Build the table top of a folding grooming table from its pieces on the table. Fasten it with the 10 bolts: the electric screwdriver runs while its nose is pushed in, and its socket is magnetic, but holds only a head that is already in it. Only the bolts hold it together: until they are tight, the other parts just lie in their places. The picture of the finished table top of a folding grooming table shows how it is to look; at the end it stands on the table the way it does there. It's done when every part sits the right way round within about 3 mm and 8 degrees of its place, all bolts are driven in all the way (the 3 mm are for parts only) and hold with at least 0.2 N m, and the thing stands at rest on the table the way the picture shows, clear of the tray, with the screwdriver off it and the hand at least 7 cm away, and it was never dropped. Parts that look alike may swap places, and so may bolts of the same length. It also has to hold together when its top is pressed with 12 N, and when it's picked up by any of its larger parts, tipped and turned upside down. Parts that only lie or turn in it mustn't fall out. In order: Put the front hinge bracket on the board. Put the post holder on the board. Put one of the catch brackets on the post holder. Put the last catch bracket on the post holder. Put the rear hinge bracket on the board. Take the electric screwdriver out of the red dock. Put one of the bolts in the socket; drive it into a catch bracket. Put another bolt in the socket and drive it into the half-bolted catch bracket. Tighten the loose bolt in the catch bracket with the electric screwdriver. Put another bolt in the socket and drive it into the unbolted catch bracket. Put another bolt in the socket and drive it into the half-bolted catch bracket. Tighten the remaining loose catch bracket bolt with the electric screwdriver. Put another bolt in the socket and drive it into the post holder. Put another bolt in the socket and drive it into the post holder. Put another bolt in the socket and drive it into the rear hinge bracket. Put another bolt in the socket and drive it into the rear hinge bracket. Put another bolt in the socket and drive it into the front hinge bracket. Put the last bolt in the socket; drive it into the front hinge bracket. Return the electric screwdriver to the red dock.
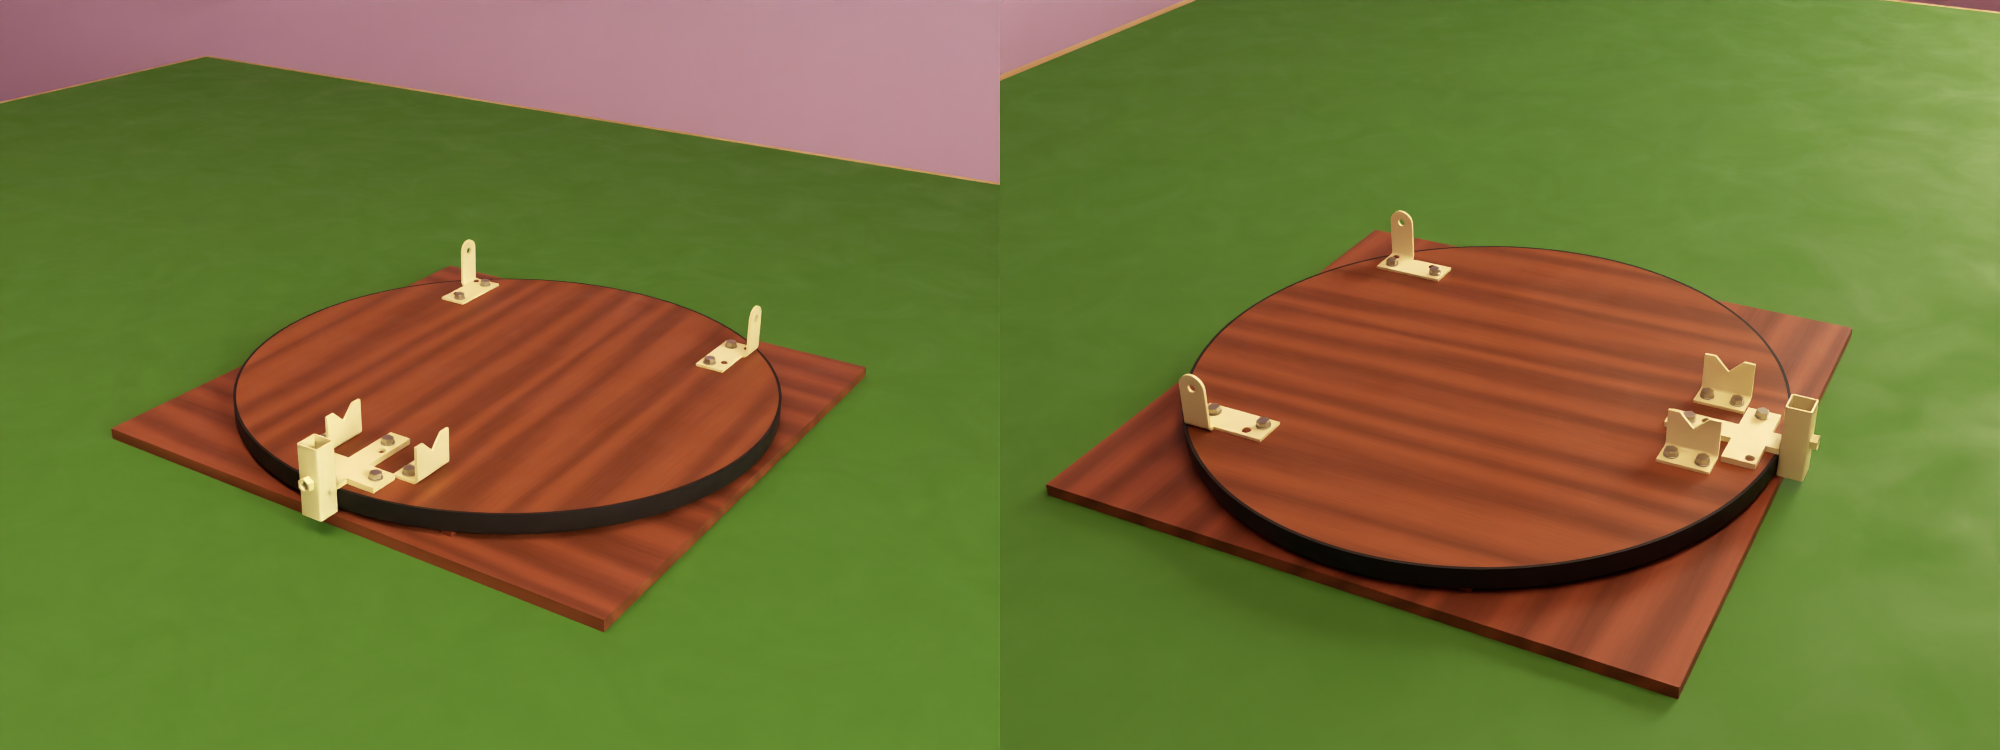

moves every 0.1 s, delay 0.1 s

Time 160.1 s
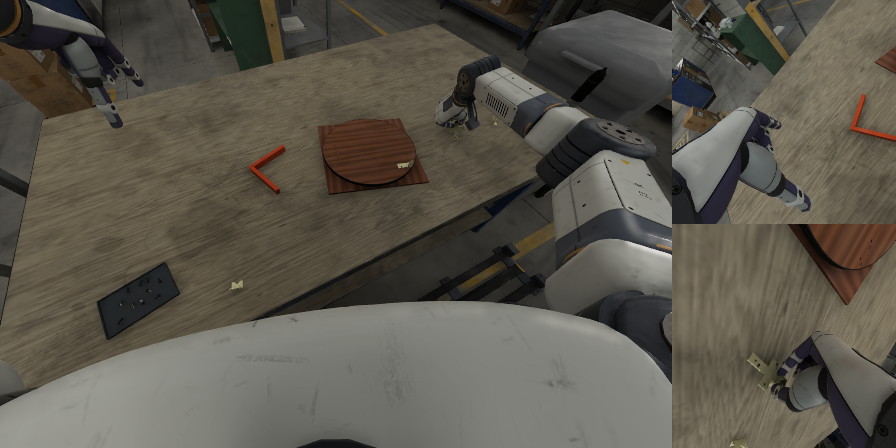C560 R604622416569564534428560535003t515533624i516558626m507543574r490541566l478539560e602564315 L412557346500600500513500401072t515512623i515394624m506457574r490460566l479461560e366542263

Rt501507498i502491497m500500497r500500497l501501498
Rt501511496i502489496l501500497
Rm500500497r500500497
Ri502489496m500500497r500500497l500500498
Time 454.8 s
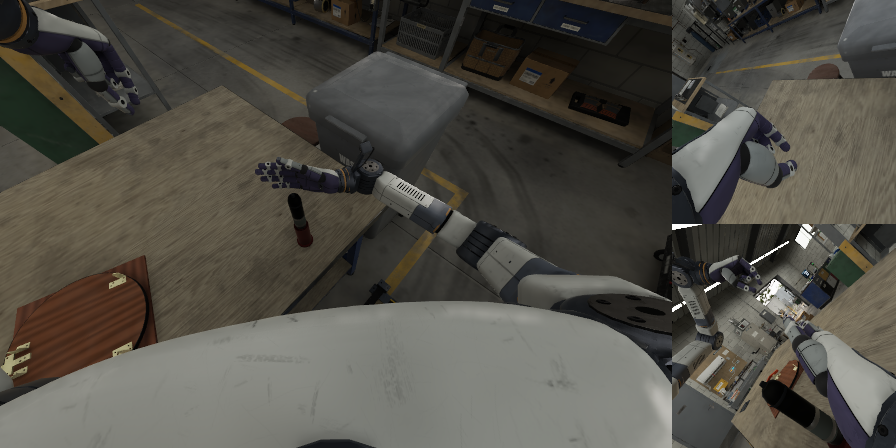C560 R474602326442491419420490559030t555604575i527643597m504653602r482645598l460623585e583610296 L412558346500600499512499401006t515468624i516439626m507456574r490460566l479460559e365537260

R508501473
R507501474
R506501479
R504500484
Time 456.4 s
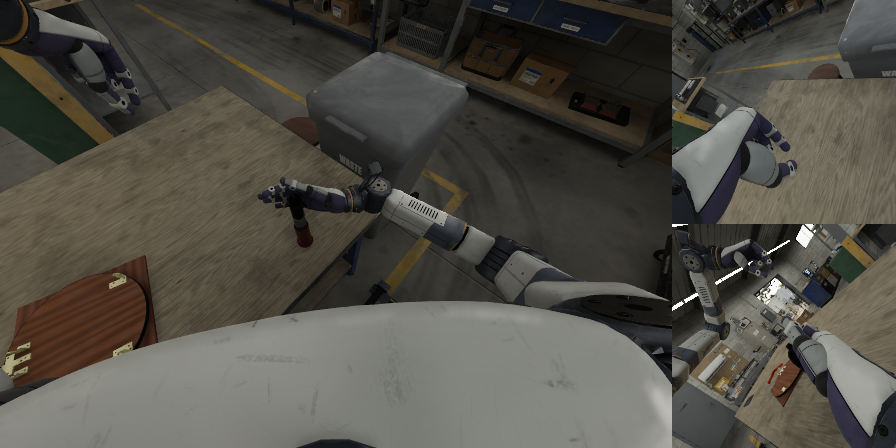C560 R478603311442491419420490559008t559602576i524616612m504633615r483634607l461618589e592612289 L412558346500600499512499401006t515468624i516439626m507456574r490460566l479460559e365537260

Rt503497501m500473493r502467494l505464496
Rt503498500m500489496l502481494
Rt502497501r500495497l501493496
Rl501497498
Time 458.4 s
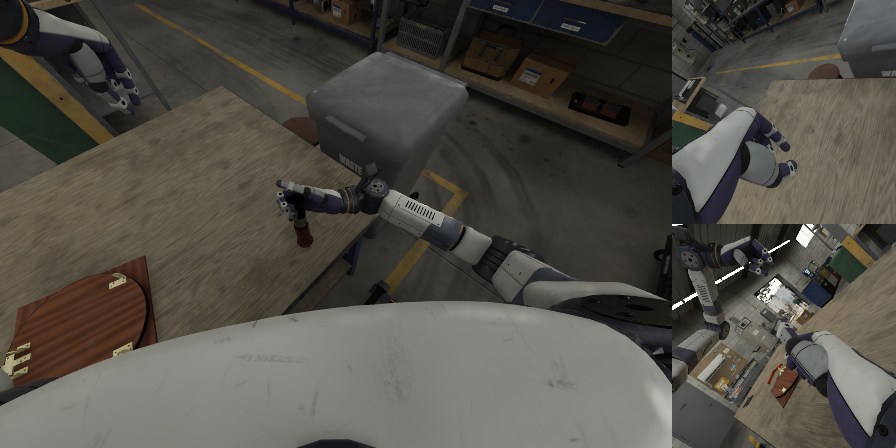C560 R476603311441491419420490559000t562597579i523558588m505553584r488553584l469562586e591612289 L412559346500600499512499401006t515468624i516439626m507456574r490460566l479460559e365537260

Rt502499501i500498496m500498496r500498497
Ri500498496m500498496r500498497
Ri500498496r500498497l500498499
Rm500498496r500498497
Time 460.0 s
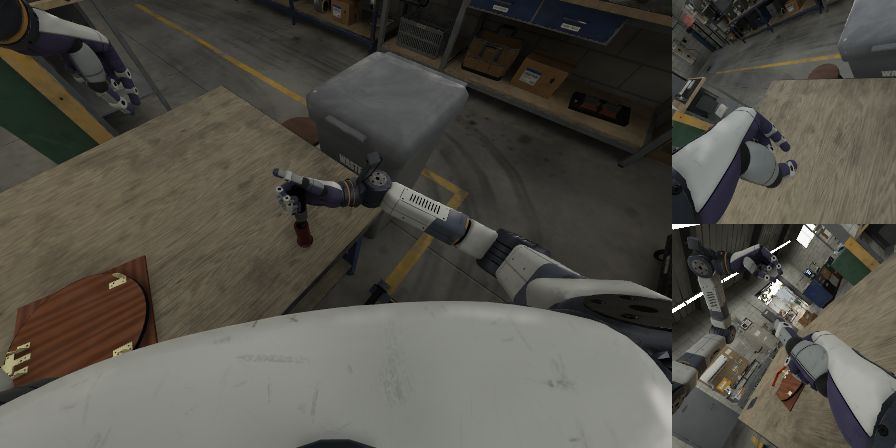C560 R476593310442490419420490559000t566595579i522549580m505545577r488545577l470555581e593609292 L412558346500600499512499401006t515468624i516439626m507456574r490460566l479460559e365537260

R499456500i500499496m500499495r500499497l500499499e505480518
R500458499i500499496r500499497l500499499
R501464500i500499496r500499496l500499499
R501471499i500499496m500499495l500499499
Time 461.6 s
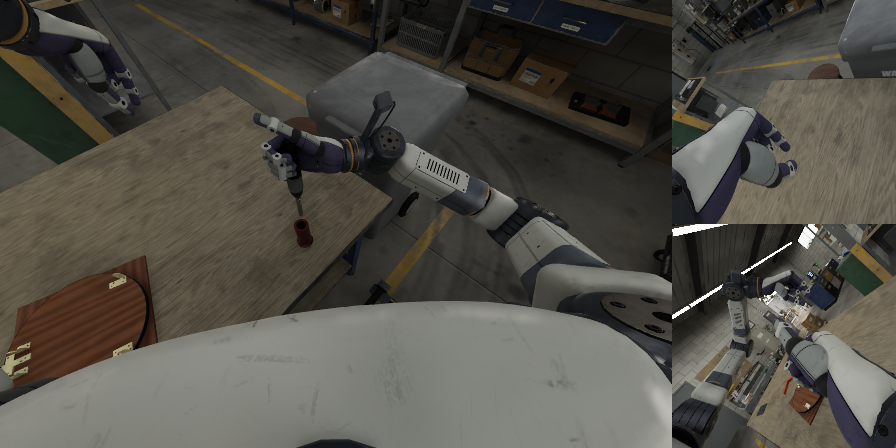C560 R475566310442490419420491559000t566595580i522544576m505540572r489539572l471551577e595597302 L412559346500600499512499401006t515468624i516439626m507456574r490460566l479460559e365537260

Rr500500496l500499498
Rm500501495
Ri500500495m500501494r500500496
Rl500499498
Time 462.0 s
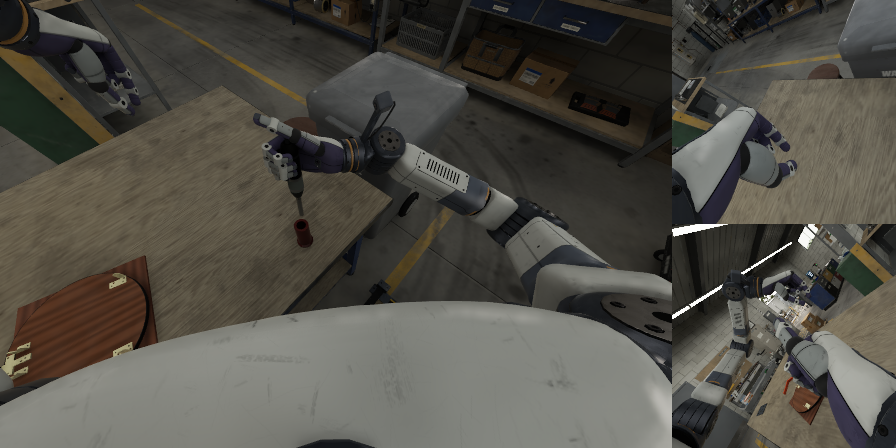C560 R475566310442490419420491559000t566595580i522543576m505539572r489538571l471550576e595597302 L412559346500600499512499401006t515468624i516439626m507456574r490460566l479460559e365537260

Rr500500496
Ri501500495m500501494r500500496
Rl500499498
Rr500500496
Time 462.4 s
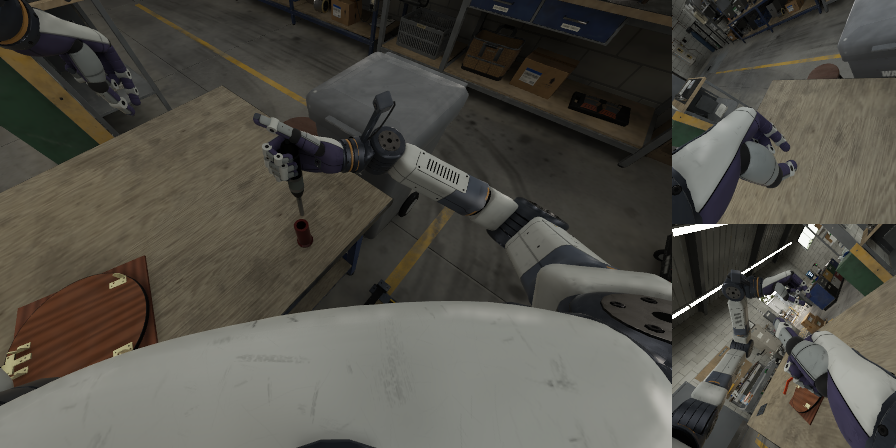C560 R475566310442490419420491559000t566595580i522543575m505538571r489537570l471549576e595597302 L412559346500600499512499401006t515468624i516439626m507456574r490460566l479460559e365537260

Ri500500495m500501494
Rr500500496l500499498
Ri500500495
Rm500501494r500500495
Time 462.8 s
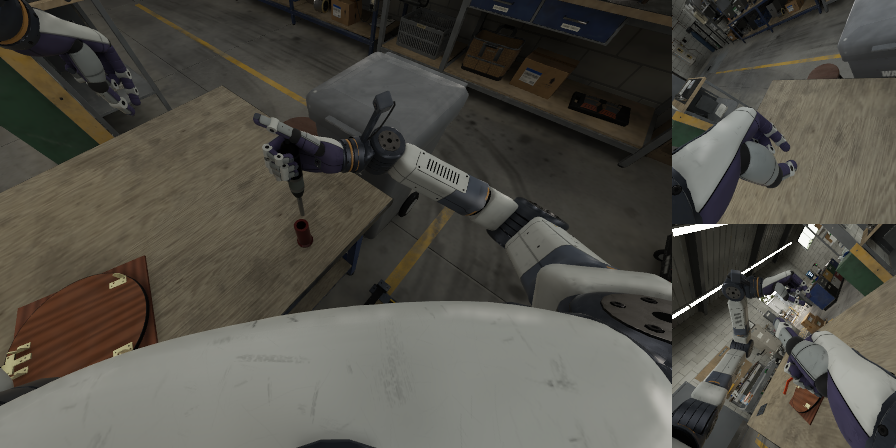C560 R475566310442490419420491559000t566595580i522542575m505538570r489537570l471548575e595597302 L412559346500600499512499401006t515468624i516439626m507456574r490460566l479460559e365537260

Ri500500495l500499498
hold
Rm500501494
Ri500500495r500501495l500499498
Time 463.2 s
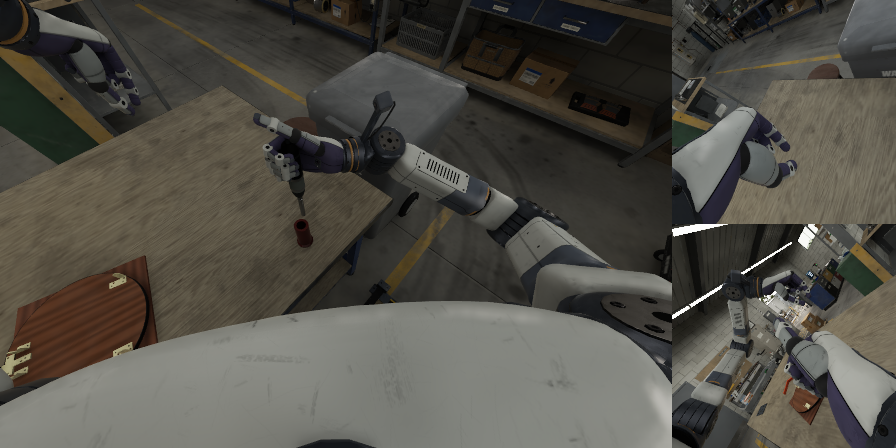C560 R475566310442490419420491559000t566595580i522541574m505537569r489536568l471547574e595597302 L412559346500600499512499401006t515468624i516439626m507456574r490460566l479460559e365537260

hold
hold
Rm500501494r500501495l500499498
hold
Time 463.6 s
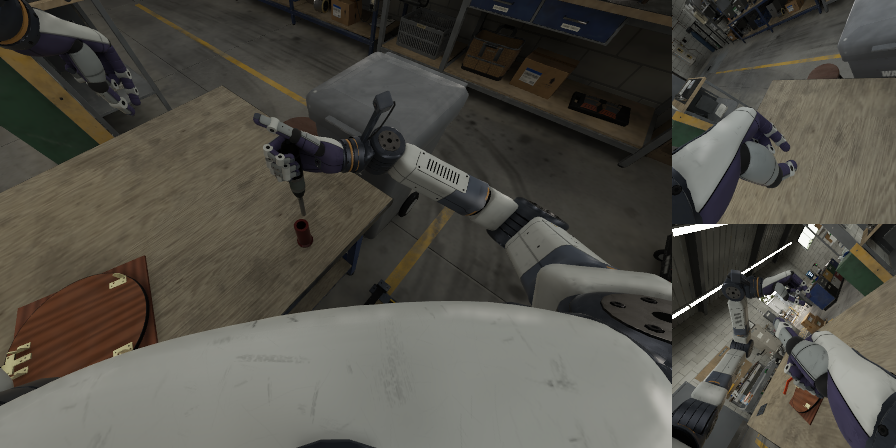C560 R475566310442490419420491559000t566595580i522541574m505536568r489535568l471546574e595597302 L412559346500600499512499401006t515468624i516439626m507456574r490460566l479460559e365537260

hold
Rr500501495
hold
hold
hold
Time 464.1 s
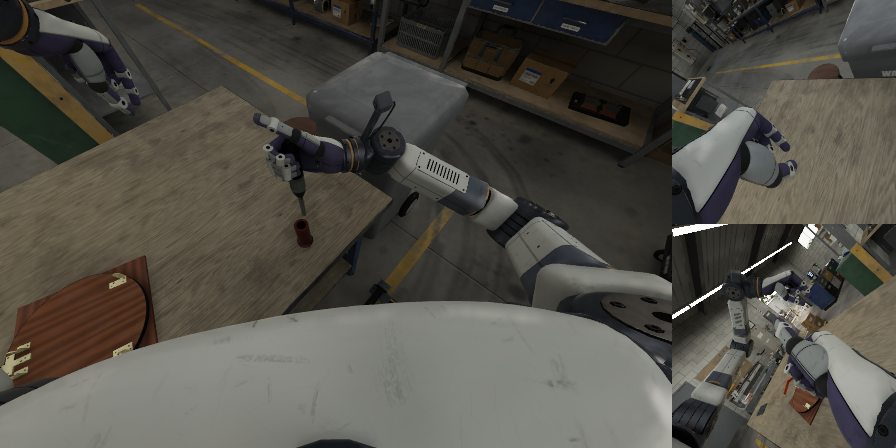C560 R475566310442490419420491559000t566595580i522541573m505536568r489535567l471545574e595597302 L412559346500600499512499401006t515468624i516439626m507456574r490460566l479460559e365537260

Rl500499498
hold
Ri500500495
Rm500502494
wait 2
Rr500501495
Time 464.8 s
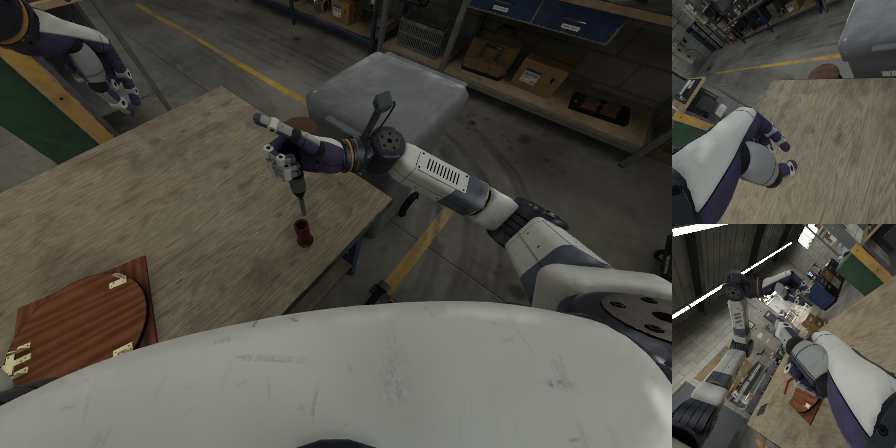C560 R475566310442490419420491559000t566595579i522540573m505536567r489534567l471544573e595597302 L412559346500600499512499401006t515468624i516439626m507456574r490460566l479460559e365537260

hold
hold
Rm500502494
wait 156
Lt500504501i499494501
Lt500516502i499481502
Lt500531501i499466500
Lt500537498i500464497
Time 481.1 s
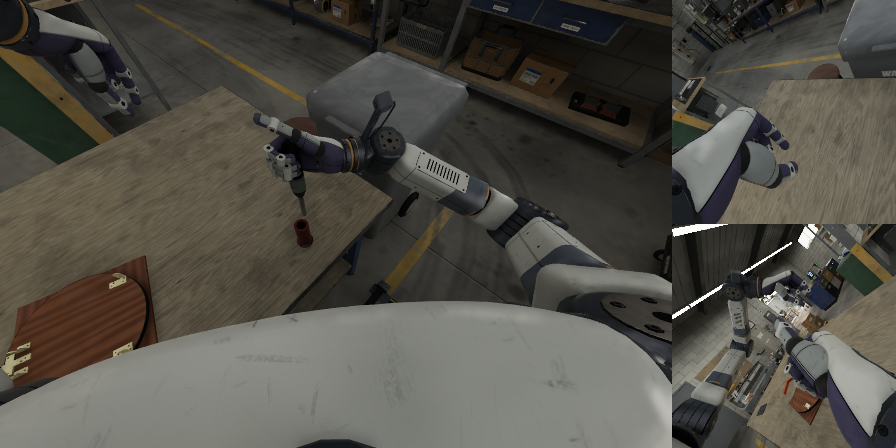C560 R475566310442490419420491559000t566595579i522540573m505535567r489534566l471544573e595597302 L412559346500600499512499401015t515473626i515431627m507456574r490460566l479460559e365537260

Lt501529496i501475496
Lt500515497
hold
hold
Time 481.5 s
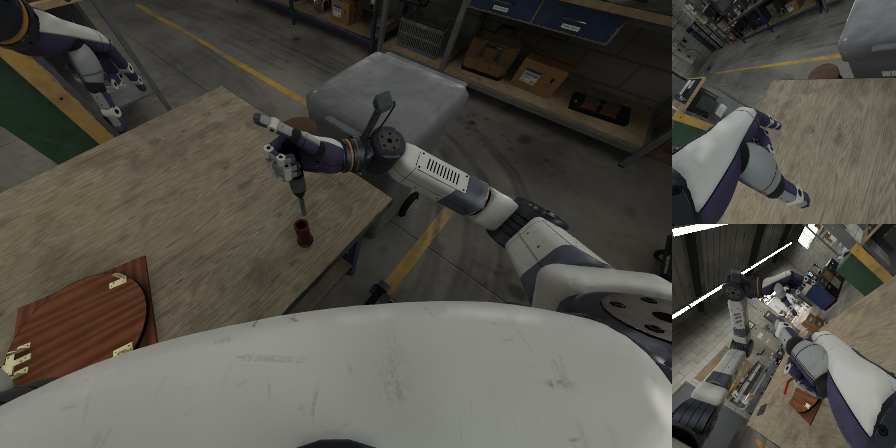C560 R475566310442490419420491559000t566595579i522540573m505535567r489534566l471544573e595597302 L412559346500600499512499401070t515511623i515395624m507456574r490460566l479460559e365537260

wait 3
Lt500496501i499505501
hold
Lt500492501i500505501
Li500507501
Lt500495500i500507500
Lt500496500
Lt500495500i500504500
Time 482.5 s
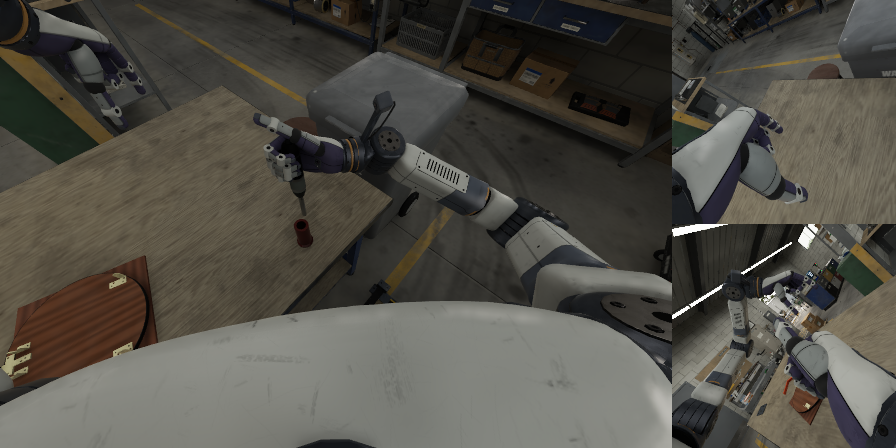C560 R475566310442490419420491559000t566595579i522540573m505535567r489534566l471544573e595597302 L412559346500600499512499401056t515502624i515406625m507456574r490460566l479460559e365537260

Lt500495500i500506496
Lt500495498i500506494
Lt500495495i500505492
Lt500495493i500504493
Lt500497494i500505493
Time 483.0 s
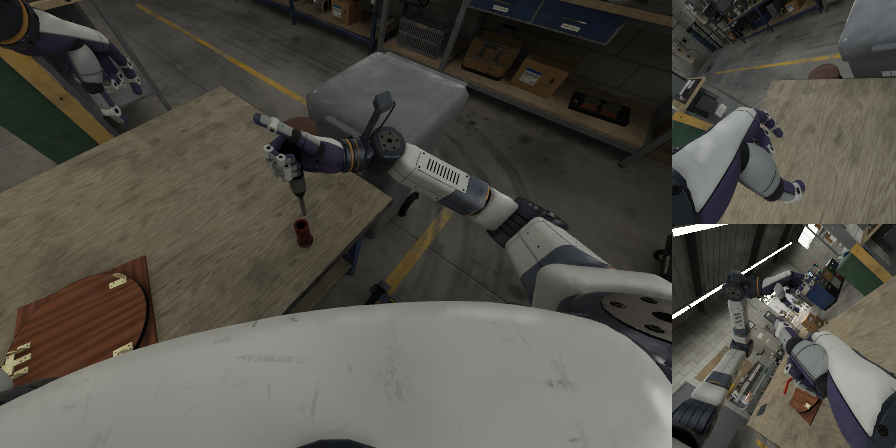C560 R475566310442490419420491559000t566595579i522540573m505535567r489534566l471544573e595597302 L412559346500600499512499401044t515495622i515414619m507456574r490460566l479460559e365537260

Lt500495491i501505492
Lt500495491i501504493
Lt501495492i501504496
Lt501495495i501504499
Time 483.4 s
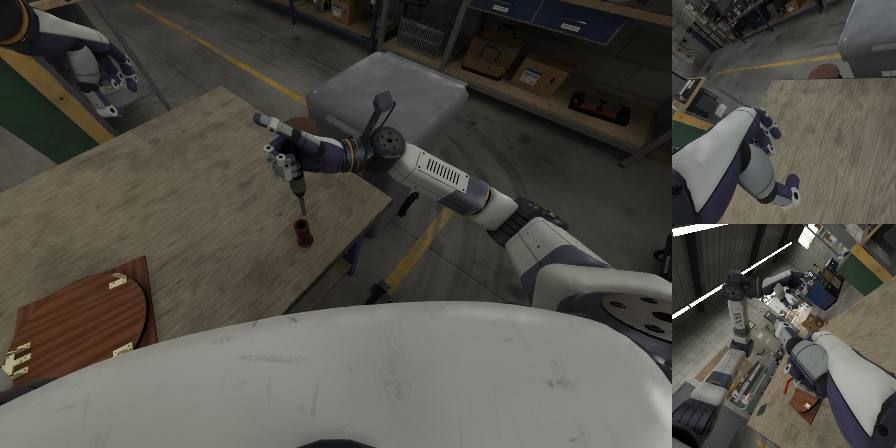C560 R475566310442490419420491559000t566595579i522540573m505535567r489534566l471544573e595597302 L412559346500600499512499401033t515487610i516422608m507456574r490460566l479460559e365537260

Lt501495497i501505500
Lt500495499i500505500
Lt500495500i500505500
Lt500496500i500505500
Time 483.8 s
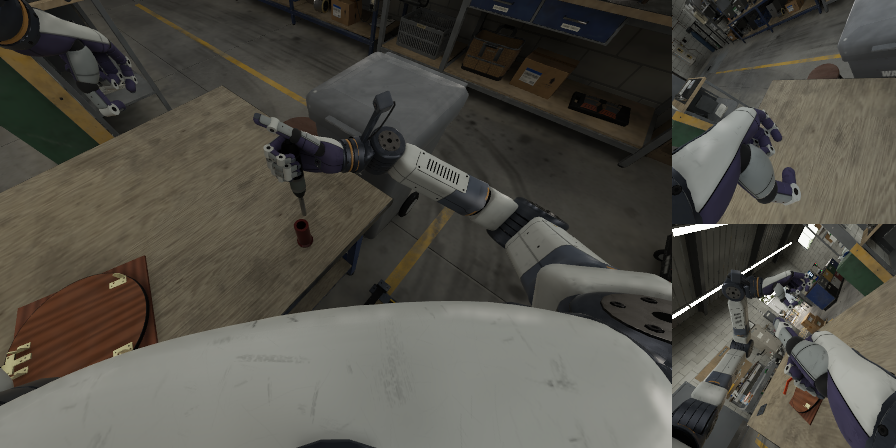C560 R475566310442490419420491559000t566595579i522540573m505535567r489534566l471544573e595597302 L412559346500600499512499401024t516481607i517428608m507456574r490460566l479460559e365537260

Lt501497500i501505500
Lt501498500i501505500
Lt501498500i501505500
Lt500496500i500505500
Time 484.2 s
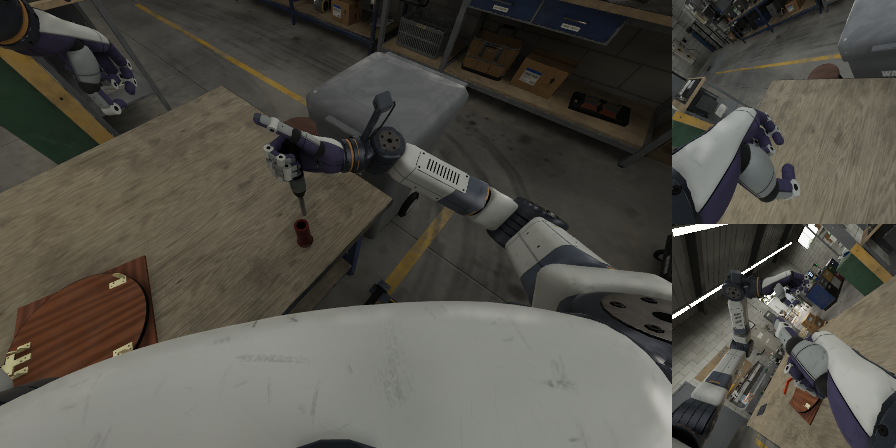C560 R475566310442490419420491559000t566595579i522540573m505535567r489534566l471544573e595597302 L412559346500600499512499401017t517477607i518434608m507456574r490460566l479460559e365537260

Lt500496500i500505500
Lt500496500i500505500
Lt501496500i501505500
Lt501496500i501504500
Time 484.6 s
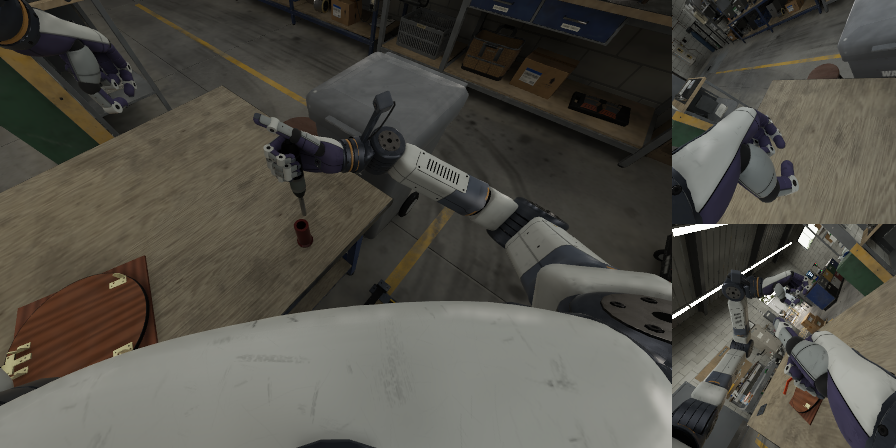C560 R475566310442490419420491559000t566595579i522540573m505535567r489534566l471544573e595597302 L412559346500600499512499401009t517472607i518440608m507456574r490460566l479460559e365537260

Lt500496500
Lt500496499
Lt500496499
Lt500496500
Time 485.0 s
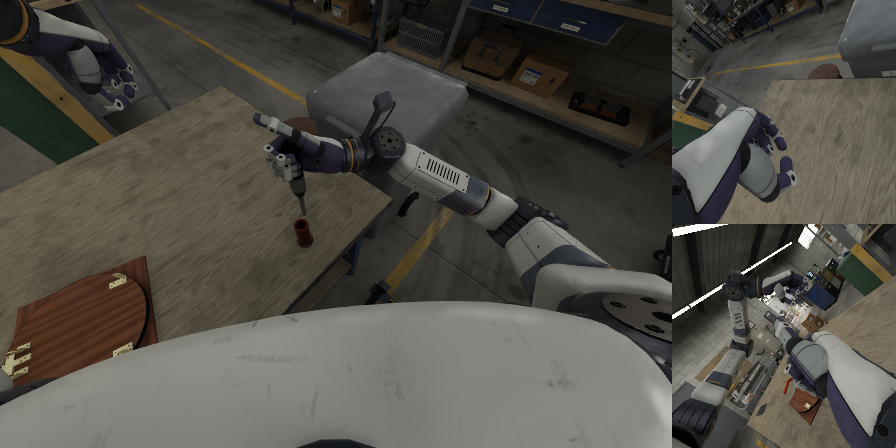C560 R475566310442490419420491559000t566595579i522540573m505535567r489534566l471544573e595597302 L412559346500600499512499401002t518467607i519443608m507456574r490460566l479460559e365537260

Lt500496500
Lt500499499i500503499
Lt501496497i501506497m500500498r500500498l500500498
Lt501492495i502509495m500500497r500500497
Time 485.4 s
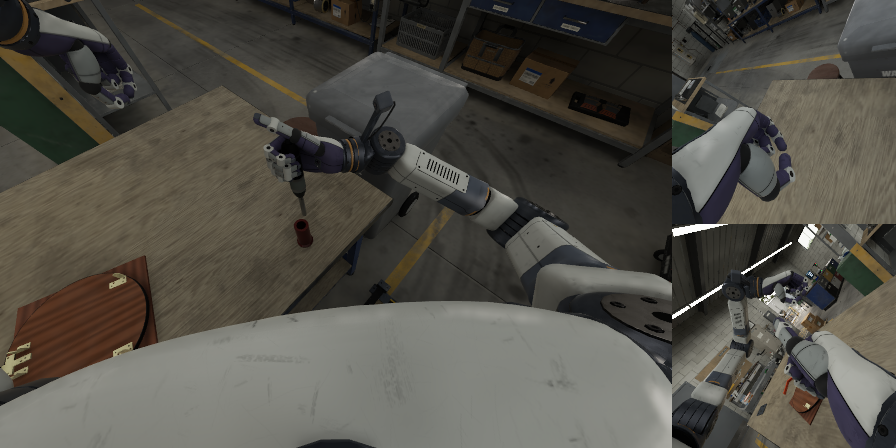C560 R475566310442490419420491559000t566595579i522540573m505535567r489534566l471544573e595597302 L412559346500600499512499401000t518463606i519445607m507456574r490460566l479460559e365537260

Li501507496m500500497r500500497l500500497
Lt499502502i498495502m499500502r500500502l500500502
Lr500500502l500500502
Lr500500502
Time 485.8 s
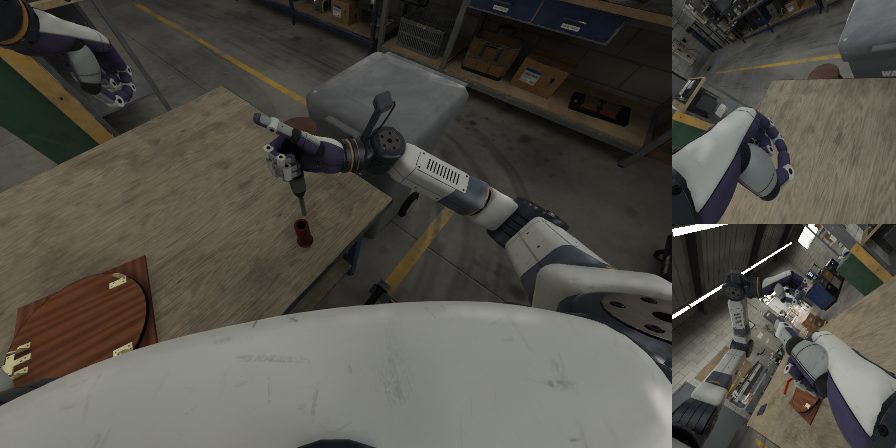C560 R475566310442490419420491559000t566595579i522540573m505535567r489534566l471544573e595597302 L412559346500600499512499401000t518461605i519447606m506456573r490460565l479460558e365537260

Lt500501501i500498501m500500501r500500501l500500501
hold
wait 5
R504496508500501501500
R510491520500503503500
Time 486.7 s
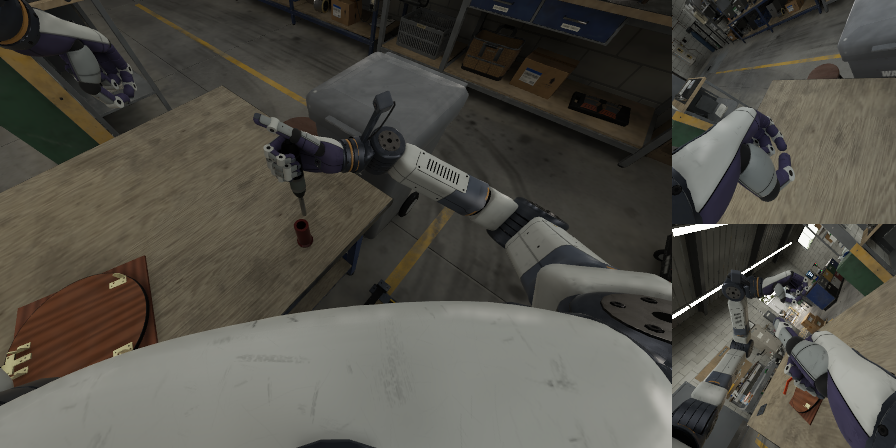C560 R475566310442490419420490559000t566595579i522540573m505535567r489534566l471544573e595597302 L412559346500600499512499401000t518463606i519444608m506456574r490460566l479460560e365537260

R517485532499506506500
R521481539498507509500e496512493
R522480544498508510500l500499498e488518492
R521480545498508510500
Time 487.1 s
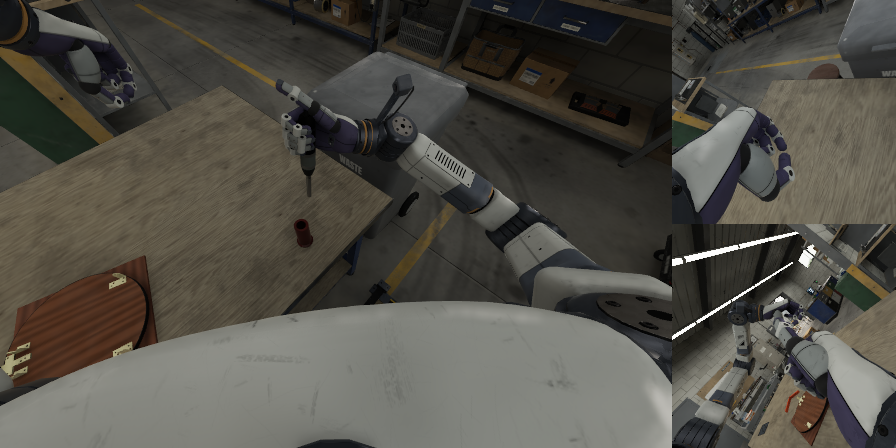C560 R482559324436482425426484566000t566595579i522540573m505535567r489534566l471544573e595599300 L412558346500600499512499401000t518463606i519444608m506456574r490460566l479460560e365537260

R519480545497508509500e483511499
R518481544497507509500m500502494e478512500
R516483539498506509500l500499497
R514485532499506508500
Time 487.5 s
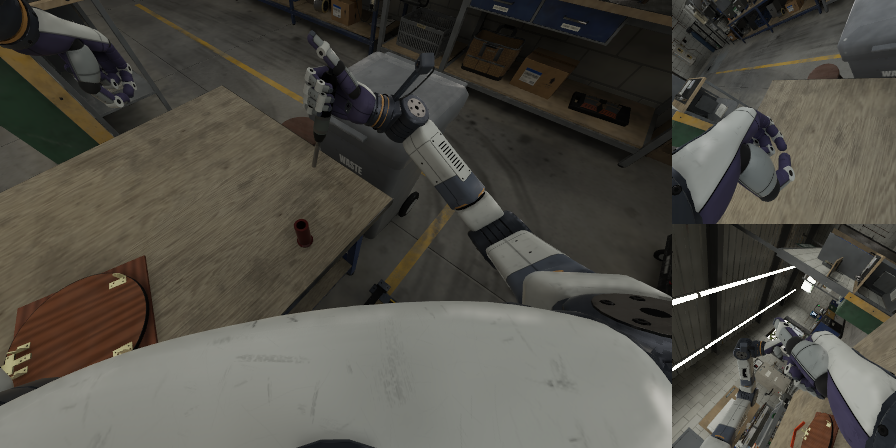C560 R491551343432471433437478574000t566595579i522540573m505535567r489534566l471544573e588605299 L412558346500600499512499401000t518463606i519444608m506456574r490460566l479460560e365537260

R512487525499505506500
R510490520499504504500m500502494e488504502
R506494512499502503500
hold
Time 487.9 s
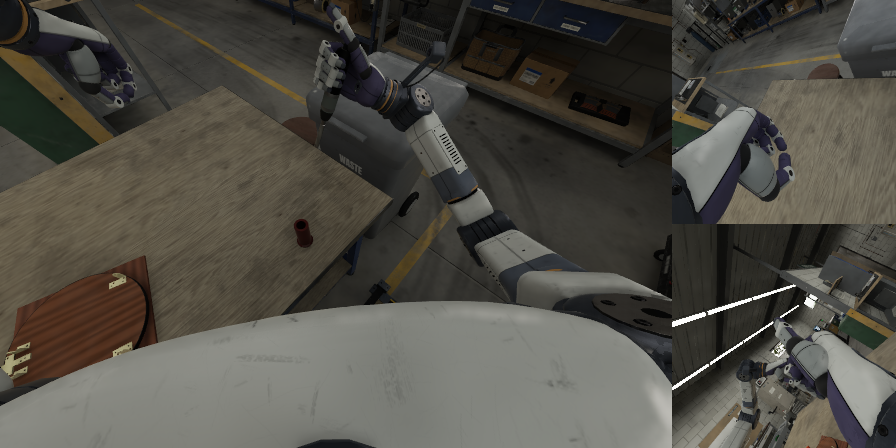C560 R495546353430465438443474578000t566595579i522540573m505535567r489534566l471543573e582606301 L412558346500600499512499401000t518463606i519444608m506456574r490460566l479460560e365537260

hold
hold
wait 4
L500503499499501500500
L500508497497504500500
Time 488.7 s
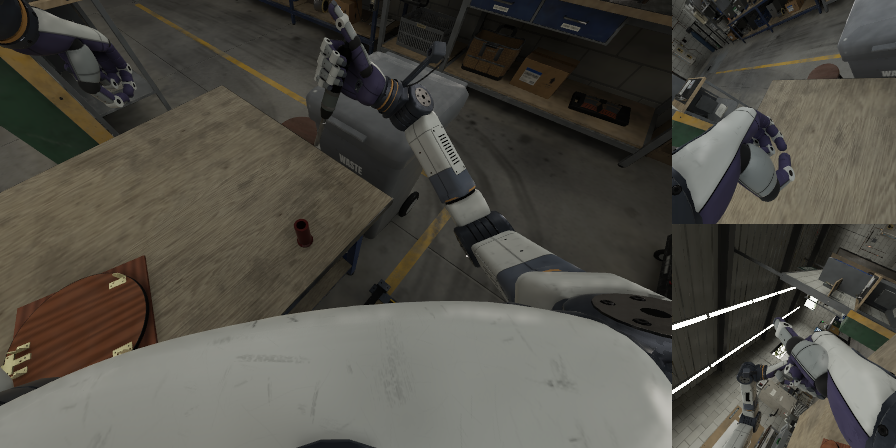C560 R496546353430463438444474579000t566595579i522540572m505535566r489534566l471543573e581607301 L412558346500600499512499401000t518463606i519444608m506456574r490460566l479460560e365537260

L499515495495508501500
L498522493493512501500
L497528491491515500500e498514497
L497534488489518499500
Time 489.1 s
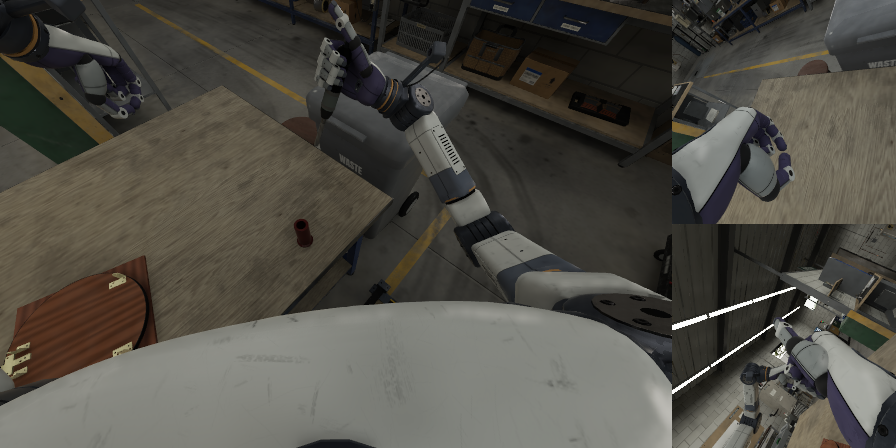C560 R496546353430463438444474579000t566595579i522540572m505535566r489534566l471543573e581607301 L412564344499600493502493400000t518463606i519444608m506456574r490460566l479460560e365539259

L497538485489521499500e497519495
L496539483489524498500
R500499499 L496542480490526496500e497520491
Re499499498 L496542479492527494500
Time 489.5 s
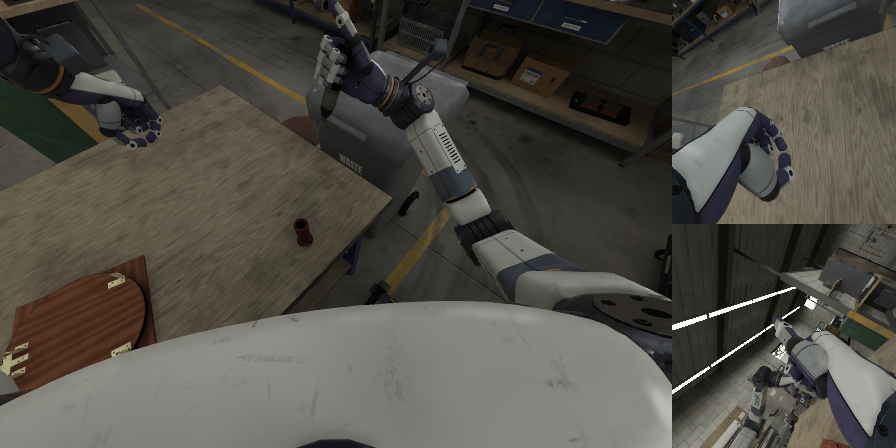C560 R496545353430464438444474579000t566595579i522540572m505535566r489534566l471543573e581607301 L411576339496598480477479405000t518463606i519444608m506456574r490460566l479460560e364545257

L495541478493528492500e497520487
Re499496497 L495537477496527491500
L495538476498526490500e498521485
L495532479500524489500
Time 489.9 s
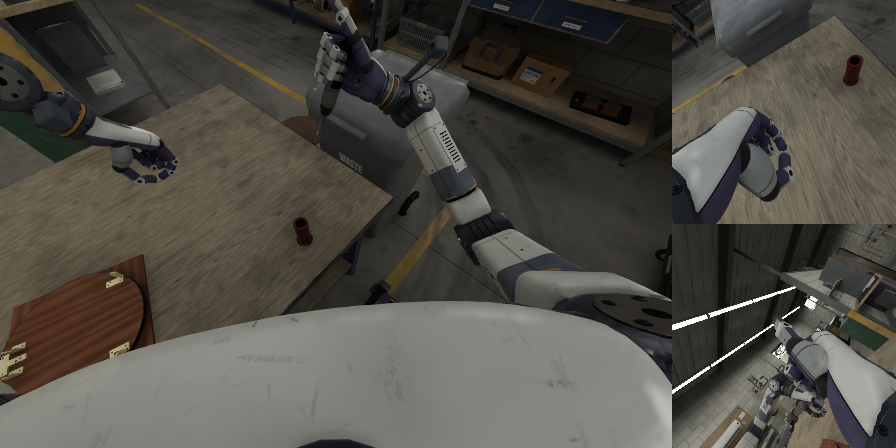C560 R496545353430463438444474579000t566595579i522540572m505535566r489534566l471543573e581607301 L409594328495595470437473427000t518463606i519444608m506456574r490460566l479460560e362551252

L495534478501522489500
L495527481503519490500e499510485
L496524483504516490500
L496521484505514491500
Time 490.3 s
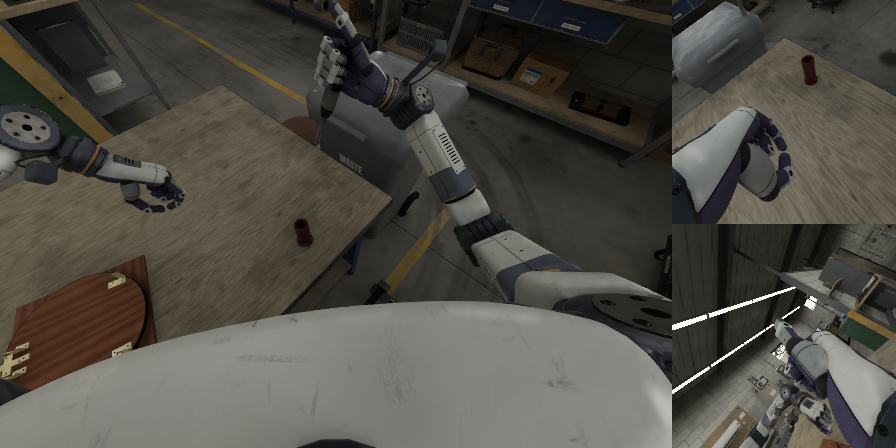C560 R496546353430464438444474579000t566595579i522540572m505535566r489534566l471543573e581607301 L407608320500596472414486450000t518463606i519444608m506456574r490460566l479460560e362558246

L496517488505511493500
L497513490504508494500
L498508494503505496500e500505494
L499505496502503497500
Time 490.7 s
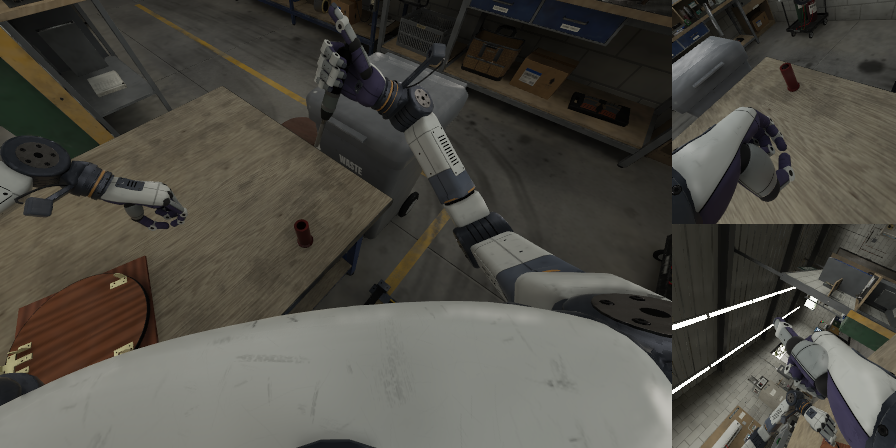C560 R496547353430463438444474579000t566595579i522540572m505535566r489534566l471543573e581607300 L406616315507597478407499464000t518463606i519444608m506456574r490460566l479460560e361560242

hold
L500500499500501500500
hold
L500500500
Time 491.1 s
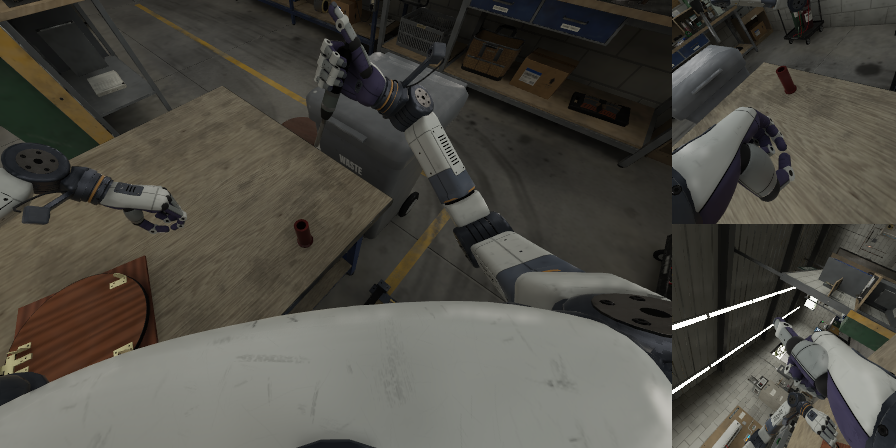C560 R496547353430464438444474579000t566595579i522540572m505535566r489534566l471543573e581607301 L405618314509597479406502467000t518463606i519444608m506456574r490460566l479460560e361561241

hold
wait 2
B499501501
B496505504
B492510509
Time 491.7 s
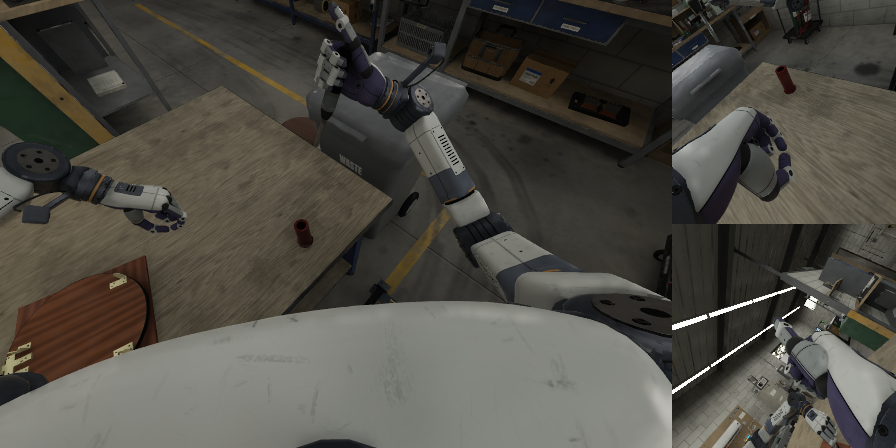C560 R496547353430463438444474579000t566595579i522540572m505535566r489534566l471543573e581607300 L405618314509597479405501468000t518463606i519444608m506456574r490460566l479460560e361561241

B487515514
B483520518
B479526523
B475532527
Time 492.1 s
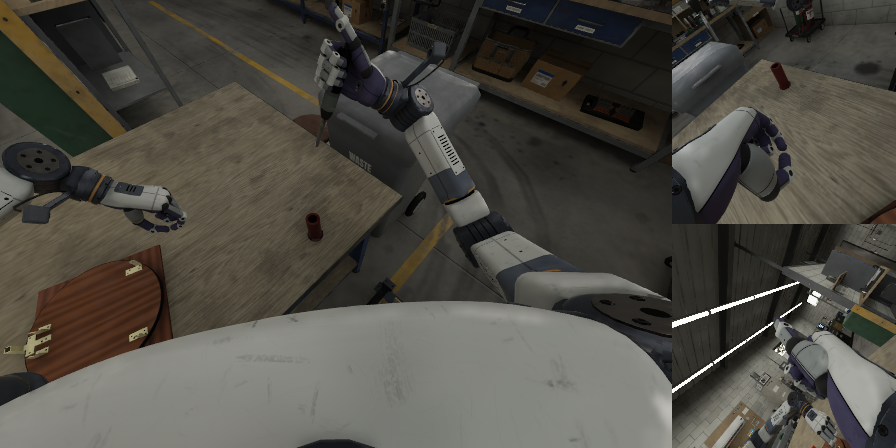C560 R496547353430463438444474579000t566595579i522540572m505535566r489534566l471543573e580607300 L405618314508597479405501468000t518463606i519444608m506456574r490460566l479460560e361561241

B473536531
B470542534
B468546538
B466551541
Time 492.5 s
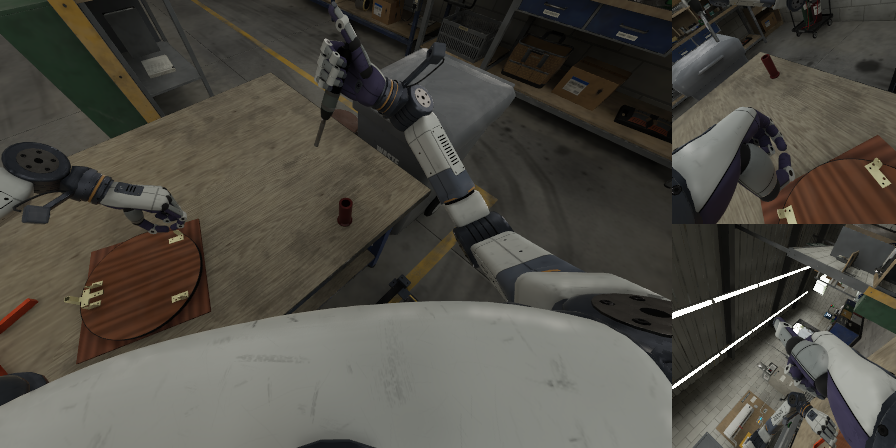C560 R496547353431463438444474578000t566595579i522540572m505535566r489534566l471543573e580607300 L405618314508597479405501467000t518463606i519444608m506456574r490460566l479460560e361561241

Rr499501495 B466556543
B467560544
B468562546
Ri500500495r500501495 B469564547
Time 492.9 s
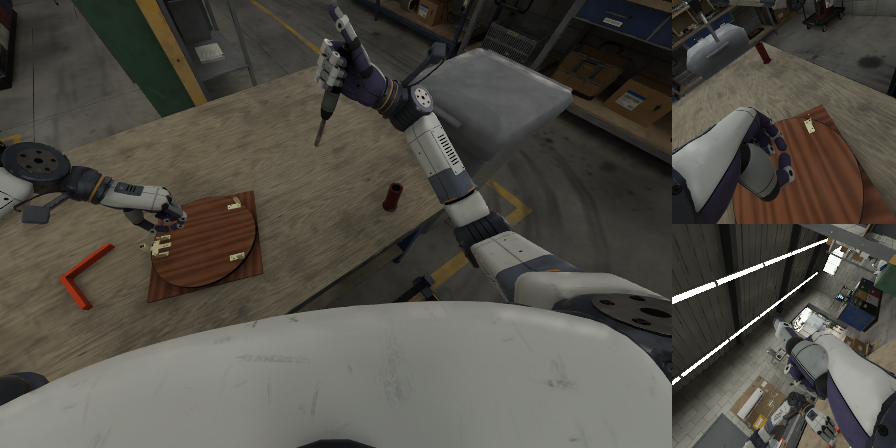C560 R496547353431463438444474578000t566595579i522540572m505535566r489533565l471543573e580607300 L405618314508597479405501467000t518463606i519444608m506456574r490460566l479460560e361561241

R502499500500501500500 B470567548
B474567547
R499499499m500502494 B477567547
B479566546
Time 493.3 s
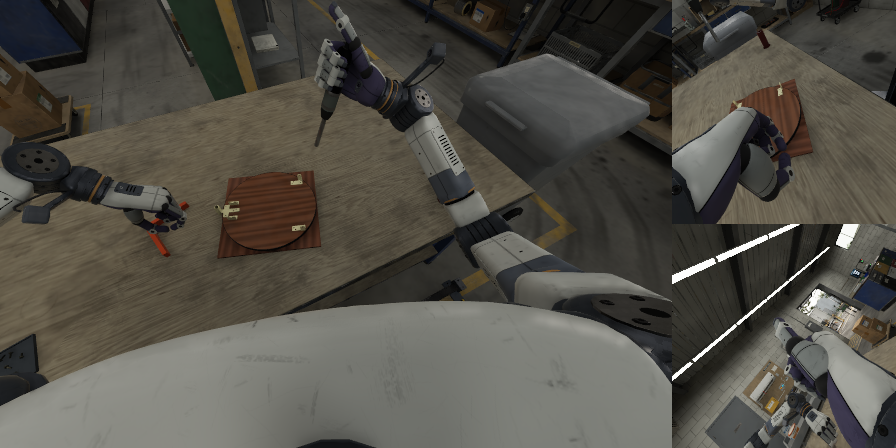C560 R496546354430463439444474579000t566595579i521539572m505535566r489533565l471543573e581608301 L405617314509597479405501467000t518463606i519444608m506456574r490460566l479460560e361561241

B482565544
B485564543
B488560541
B490555538
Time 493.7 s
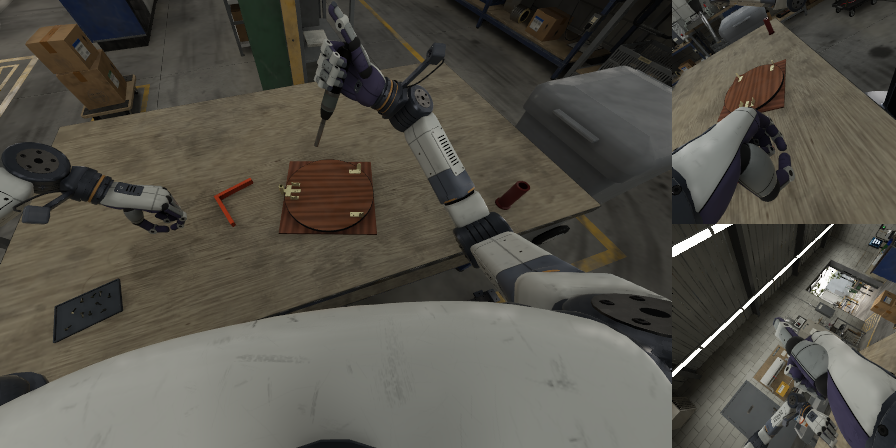C560 R495546354430463439444474579000t566595579i521539572m505534566r489533565l471543572e580608300 L405618314509597479405501467000t518463606i519444608m506456574r490460566l479460560e361561241

B493551535
B495546531
B496540527
B498533523
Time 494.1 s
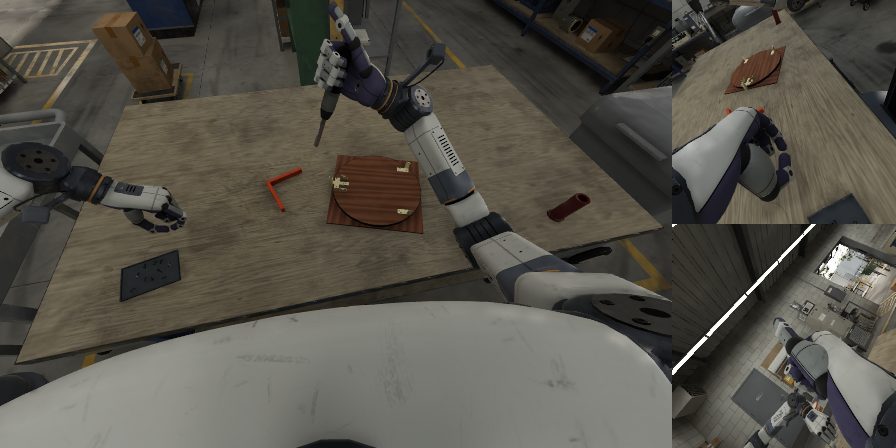C560 R495546353430463439444474579000t566595579i521539572m505534566r489533565l471543572e581608300 L405618314509597479405501467000t518463606i519444608m506456574r490460566l479460560e361561241

B499527519
B500520514
B500514510
B500508505
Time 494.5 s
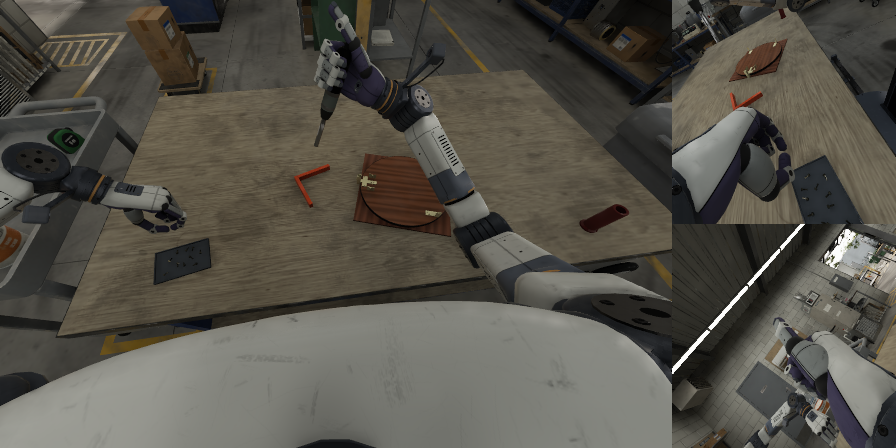C560 R496546354430463439444474579000t566595579i521539572m505534566r489533565l471543572e581608300 L406618314509597479405502467000t518463606i519444608m506456574r490460566l479460560e362561241

hold
hold
R502500500
hold
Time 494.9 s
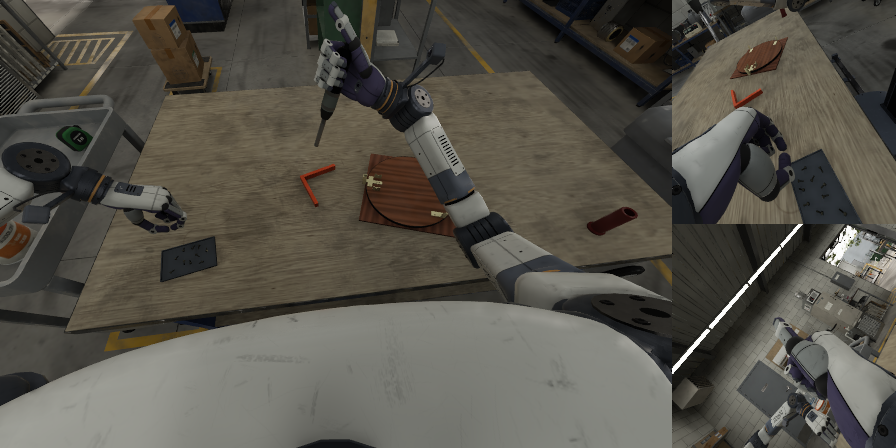C560 R495546354430463439444474579000t566595579i521539572m505534566r489533565l471543572e581608300 L405618314509597479405501467000t518463606i519444608m506456574r490460566l479460560e361561241

hold
hold
hold
hold
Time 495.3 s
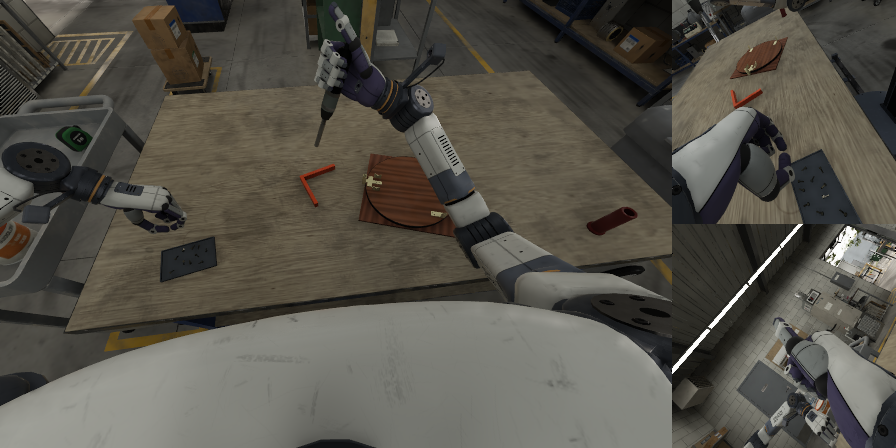C560 R496547353430463439444474579000t566595579i521539572m505534566r489533565l471543572e581608300 L405618314509597479405501467000t518463606i519444608m506456574r490460566l479460560e361561241

hold
hold
hold
hold
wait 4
